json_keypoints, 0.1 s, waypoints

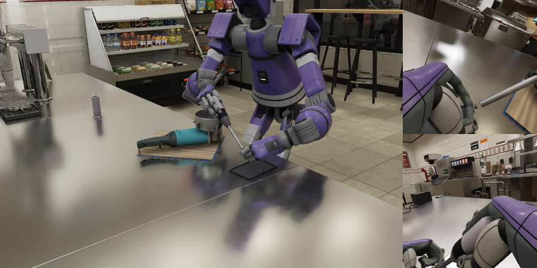R 556 131 184, 13 74 -66, 95 8 29, 29, tips 15 22 124, 24 65 125, 6 66 126, -10 43 55. L 576 249 60, -14 -81 -58, -99 16 1, 0, tips 18 -40 106, 19 -52 108, 7 -45 62, -10 -43 56. Base. Camera 1578 892 572, -72 -60 -34, -63 77 -2
{"right": {"points": [539.9, 42.0, 262.7, 532.4, 128.9, 176.8, 579.4, 133.0, 190.9], "thumb": [15.3, 21.6, 124.4], "index": [23.8, 65.2, 125.1], "middle": [6.4, 66.3, 125.8], "ring": [-10.0, 43.1, 55.5]}, "left": {"points": [593.1, 345.2, 128.8, 566.4, 250.2, 59.8, 586.2, 247.0, 59.5], "thumb": [17.7, -39.5, 106.4], "index": [19.4, -51.9, 108.1], "middle": [6.6, -45.2, 62.4], "ring": [-9.9, -42.8, 56.1]}, "base": [0.0, 0.0, 0.000]}

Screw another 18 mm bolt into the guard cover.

{"right": {"points": [540.4, 43.2, 262.7, 540.2, 130.8, 178.9, 572.9, 133.6, 188.7], "thumb": [19.3, 52.7, 114.4], "index": [20.7, 50.1, 120.0], "middle": [5.8, 52.4, 120.8], "ring": [-10.0, 42.9, 55.6]}, "left": {"points": [593.6, 344.6, 129.9, 566.8, 250.2, 60.2, 586.5, 246.9, 59.9], "thumb": [19.5, -51.5, 99.3], "index": [21.7, -40.2, 100.0], "ring": [-9.8, -42.2, 56.2]}, "base": [0.3, 0.1, 0.000]}
